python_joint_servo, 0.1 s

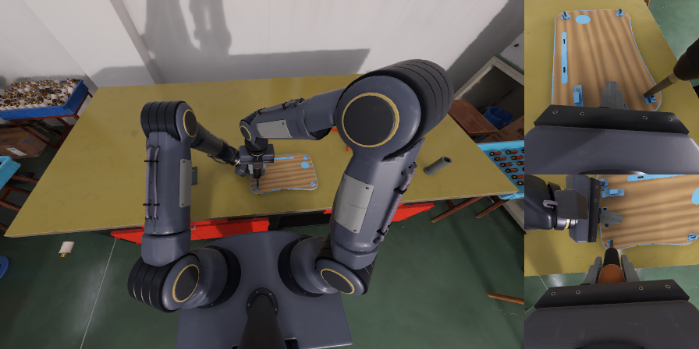R joints -44 35 -16 106 -11 50 38, 394 -19 159, 2 1 -100, 0 -100 -1, 34. L joints -17 64 -17 90 60 56 37, 459 -38 26, -20 -75 -64, -97 25 0, 0. Torso joints 480. Base. Camera 40 -6 718, 51 -5 -86, -9 -100 0
right.servo_j([-0.775, 0.605, -0.276, 1.850, -0.192, 0.876, 0.668])
right.gripper.move(0.034)
left.servo_j([-0.290, 1.120, -0.304, 1.579, 1.051, 0.973, 0.641])
left.gripper.move(0.000)
torso.move(0.480)
base.move(0.000, 0.000, 0.000)

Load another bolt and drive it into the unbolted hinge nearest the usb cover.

right.servo_j([-0.775, 0.608, -0.277, 1.847, -0.194, 0.879, 0.668])
right.gripper.move(0.024)
left.servo_j([-0.291, 1.125, -0.305, 1.580, 1.050, 0.966, 0.640])
left.gripper.move(0.004)
